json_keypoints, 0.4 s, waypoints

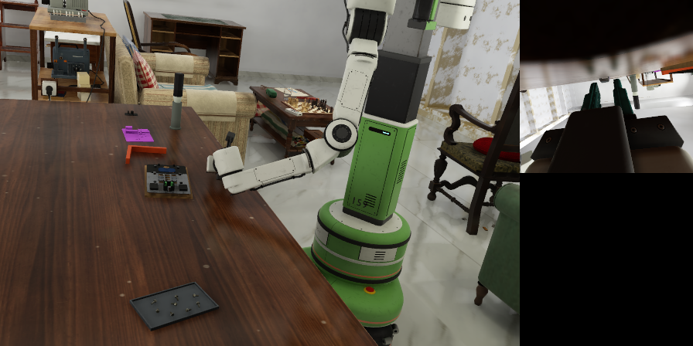R 611 -295 23, -64 -61 -47, 69 -72 0, 25. Base. Camera 1862 640 629, -79 -49 -36, -56 82 13
{"arm": {"points": [686.8, -221.2, 79.5, 595.0, -278.6, 23.3, 626.1, -311.0, 23.3]}, "base": [0.0, 0.0, 0.000]}

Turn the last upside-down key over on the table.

{"arm": {"points": [686.0, -221.3, 72.8, 594.2, -278.6, 16.4, 625.3, -311.0, 16.5]}, "base": [0.1, 0.4, 0.000]}
